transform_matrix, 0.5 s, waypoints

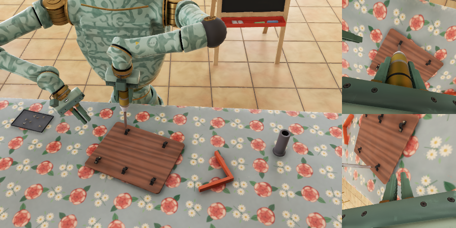R 407 -104 80, 25 60 -76, 40 -78 -48, 9. L 406 61 203, -3 -7 -100, 0 100 -7, 37. Base. Camera 1279 308 1012, -70 -6 -71, -8 100 -1
right matrix: 0.880 0.403 0.252 0.407 0.185 -0.779 0.600 -0.104 0.438 -0.481 -0.759 0.080; gripper: 0.009
left matrix: -1.000 -0.001 -0.031 0.406 0.001 0.997 -0.075 0.061 0.031 -0.075 -0.997 0.203; gripper: 0.037
base: 0.000 0.000 0.000

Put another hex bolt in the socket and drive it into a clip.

right matrix: 0.874 -0.461 0.155 0.405 -0.473 -0.733 0.488 -0.194 -0.111 -0.500 -0.859 0.090; gripper: 0.010
left matrix: -1.000 0.000 0.001 0.390 0.000 1.000 0.002 0.053 -0.001 0.002 -1.000 0.187; gripper: 0.027
